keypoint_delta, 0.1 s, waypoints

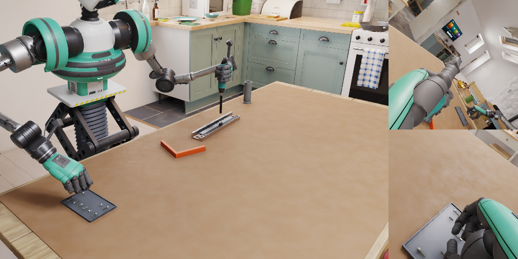R -335 610 922, 10 98 18, 93 -3 -36, 0, tips 18 35 107, 18 59 108, 6 43 74, -10 41 66, -22 39 60. L 73 390 1489, -82 -3 -58, -58 1 82, 0, tips 65 -96 79, 22 -49 84, 5 -46 83, -11 -41 81, -29 -53 79. Base. Camera 658, 0 41 91, 100 -1 0

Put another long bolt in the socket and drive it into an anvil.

R505511524466495513474501511t500499500i501499500m500500500r500499499l500500500 L500499500500502500500502500t499500500i500500497m500499497r500500497l500500499 B500499500
